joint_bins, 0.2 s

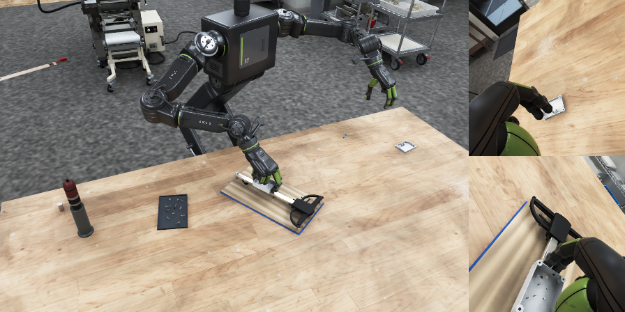R joints 45 67 -55 107 55 -55 29, 498 -323 54, 0 -2 -100, 98 19 -1, 63, tips 16 6 125, 23 84 126, 7 84 125, -10 42 56, -22 42 51. L joints 73 56 -67 106 57 -76 48, 543 259 171, 0 0 -100, -100 0 0, 65, tips 16 -7 125, 24 -87 126, 6 -86 125, -10 -40 66, -21 -39 59. Torso joints 362. Base. Camera 1116 -1031 907, -58 53 -62, 67 74 1

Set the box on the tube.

126 127 127 128 126 130 129 127 128 128 128 128 128 128 128 128 128 128 128 128 128 128 128 128 128 128 128 128 128 128 172 128 128 128 128 128 128 128 128 128 128 128 128 128 128 128 128 128 128 128
